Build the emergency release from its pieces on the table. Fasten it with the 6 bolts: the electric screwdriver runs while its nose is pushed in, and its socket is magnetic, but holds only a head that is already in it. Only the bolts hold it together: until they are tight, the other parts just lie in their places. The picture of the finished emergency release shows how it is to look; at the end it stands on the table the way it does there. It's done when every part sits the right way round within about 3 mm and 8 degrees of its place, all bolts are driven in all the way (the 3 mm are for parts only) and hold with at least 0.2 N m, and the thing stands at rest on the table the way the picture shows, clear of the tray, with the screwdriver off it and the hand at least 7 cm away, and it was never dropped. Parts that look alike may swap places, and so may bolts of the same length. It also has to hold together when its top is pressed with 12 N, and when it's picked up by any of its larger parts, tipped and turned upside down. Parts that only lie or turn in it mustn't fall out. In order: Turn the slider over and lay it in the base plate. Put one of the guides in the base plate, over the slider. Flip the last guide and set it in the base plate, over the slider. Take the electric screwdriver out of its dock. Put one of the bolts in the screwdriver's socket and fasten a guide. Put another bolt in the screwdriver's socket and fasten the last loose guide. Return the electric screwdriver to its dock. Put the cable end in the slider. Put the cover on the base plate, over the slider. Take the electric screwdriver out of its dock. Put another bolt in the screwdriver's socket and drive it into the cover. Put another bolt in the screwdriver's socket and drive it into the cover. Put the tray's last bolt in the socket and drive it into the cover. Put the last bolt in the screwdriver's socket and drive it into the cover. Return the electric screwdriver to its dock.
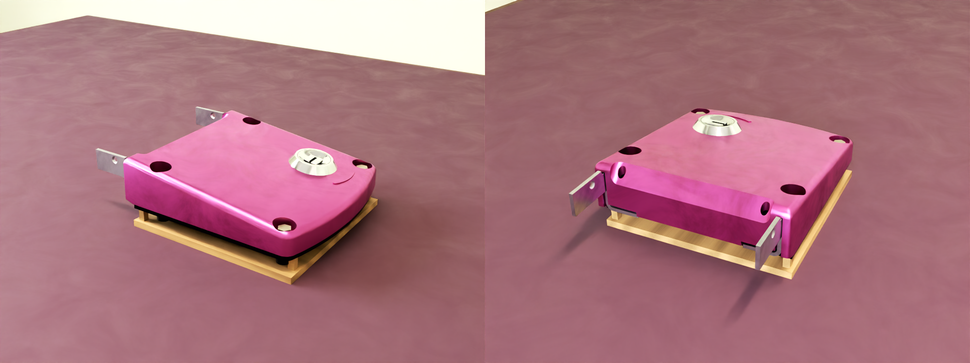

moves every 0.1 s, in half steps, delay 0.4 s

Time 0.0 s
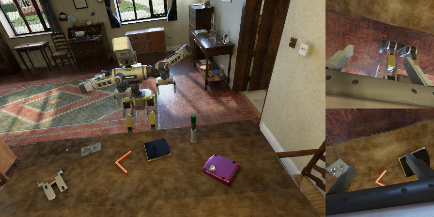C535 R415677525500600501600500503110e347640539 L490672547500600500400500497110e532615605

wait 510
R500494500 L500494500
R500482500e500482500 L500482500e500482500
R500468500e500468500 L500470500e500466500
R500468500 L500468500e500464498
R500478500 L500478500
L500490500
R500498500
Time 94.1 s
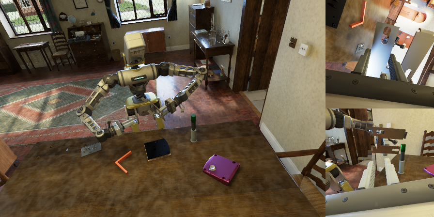C535 R433681485587493549548483414022e340677513 L471686498418524447485404478039e561657585

L462502464480504501500e445566477
L478498479489502502500
L493500491
hold
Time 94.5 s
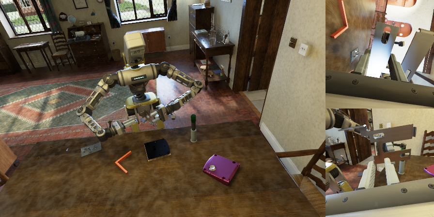C535 R434681485587493549548483414022e340677513 L454686484414510450485401507039e546681569

hold
hold
hold
hold
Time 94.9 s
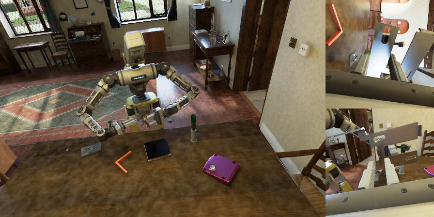C535 R434681485587493549548483414022e340676513 L451686481414507450486402512039e542686567

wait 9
R504500501
R518498509501500498500
R528496515
R530496518
R526498516
R523498517
R522498515
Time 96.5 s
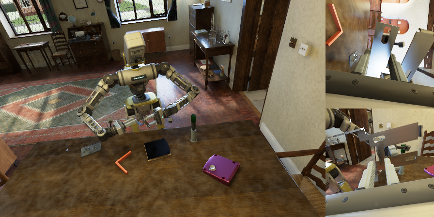C535 R436681486587493549548483414022e341677513 L451686481414507450486402512039e542686567

R520498514
R515498510
R509498505
R502498501501500498500
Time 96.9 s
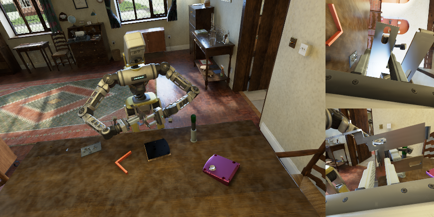C535 R441680489587493549548483414022e342678513 L451686481414507450486402512039e542686567

hold
hold
R500500500500500500478
hold
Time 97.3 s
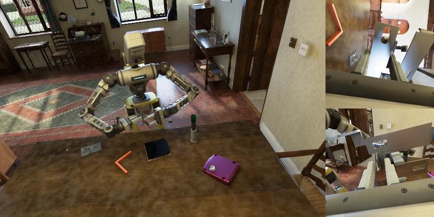C535 R445680491587493549548483414022e344679512 L451686481414507450486402512039e542686567

hold
hold
hold
hold
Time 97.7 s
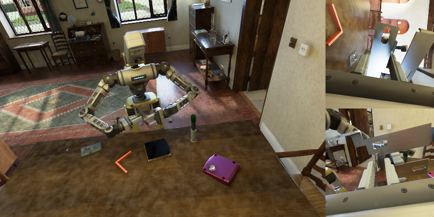C535 R445680491587492549548483414021e344679512 L451686481414507450486402512039e542686567

hold
hold
hold
L497500501500502500516
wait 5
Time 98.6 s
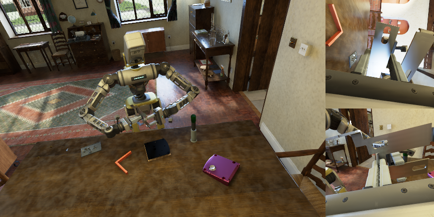C535 R445680491587492549548483414003e344679512 L451686481414506450486402512049e542686567

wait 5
R498500499498500499500 L505498504
R490502492497500501500 L519496512e505510521
R487508489492498505500 L537496521e509516538
R497518490479498509500 L558496528503498499500e515512555
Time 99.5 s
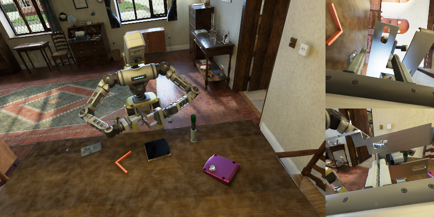C535 R445680491587492549548483414003e344679512 L451687481413507450486402512055e541686567

R507528494472496513500 L569494533509494499500e523500562
R511532493467496513500 L571492533517488496500
R509532493466496515500 L563492530524484492500
R507530492465496514500 L560494527529482492500
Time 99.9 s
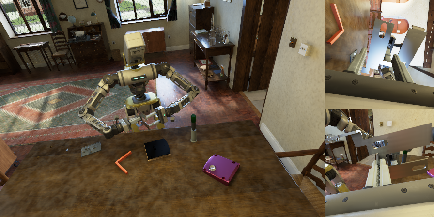C535 R443681490586497551549481415003e343678512 L457686484414507450486402511055e543688571

R507530492465494514500e506478483 L559496525531480492500
R508530490466494515500 L560496523531478492500
R506530489466494515500 L559494525531480492500
R506530489468492516500 L558494526531480491500
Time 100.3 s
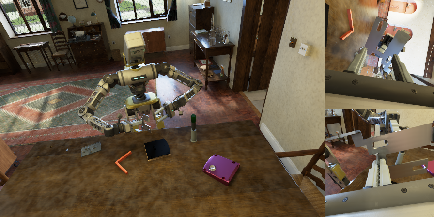C535 R445689488583522551555465425003e345675508 L473684492420520443481402493055e554677585

R508530490468490518500 L556496528531480491500
R509530488468488518500 L557498526531478491500
R507530488468488516500 L558498526531478492500
R505530487470486516500 L558496526531480492500
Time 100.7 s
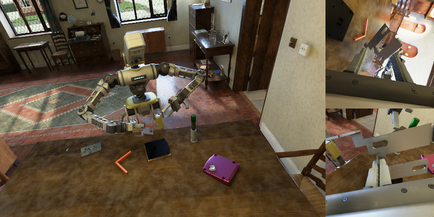C535 R447696486578542547563455436003e347671505 L484683497430536438478407471055e560666592

R504530489470484516500 L558496526531480491500
R504528489469484518500 L559494525531480491500
R505526487471484519500 L561494525531480491500
R507524488473484520500 L562494528531478492500
